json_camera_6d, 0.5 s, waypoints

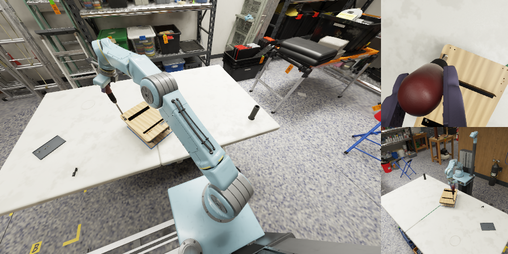R -432 -216 664, -46 48 75, 16 -78 60, 34. Base. Camera 704, 0 -62 -78
{"arm": {"position": [-0.432, -0.216, 0.664], "rotation": [-0.874, -0.394, -0.284, 0.158, -0.783, 0.602], "gripper": 0.034}, "base": [0.000, 0.000, 0.000]}

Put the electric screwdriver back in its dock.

{"arm": {"position": [-0.366, -0.234, 0.643], "rotation": [-0.913, -0.215, -0.345, -0.018, -0.826, 0.563], "gripper": 0.026}, "base": [0.000, 0.000, 0.000]}
